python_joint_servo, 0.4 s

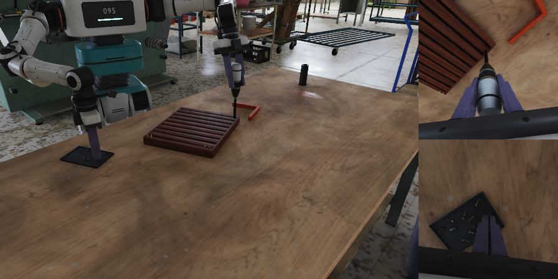R joints 67 27 -71 65 -111 88 -55, 573 -204 27, 0 1 -100, 100 0 0, 2. L joints 104 58 -106 93 -94 70 -143, 572 342 181, 33 0 -94, 0 100 0, 37. Torso joints 338. Base. Camera 1524 -322 559, -77 44 -47, 49 87 0
right.servo_j([1.175, 0.466, -1.236, 1.130, -1.940, 1.539, -0.965])
right.gripper.move(0.002)
left.servo_j([1.821, 1.004, -1.846, 1.626, -1.647, 1.226, -2.500])
left.gripper.move(0.037)
torso.move(0.338)
base.move(0.000, 0.000, 0.000)

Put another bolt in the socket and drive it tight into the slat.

right.servo_j([1.107, 0.574, -1.119, 1.276, -1.789, 1.486, -0.973])
right.gripper.move(0.000)
left.servo_j([1.811, 1.005, -1.850, 1.627, -1.654, 1.213, -2.497])
left.gripper.move(0.000)
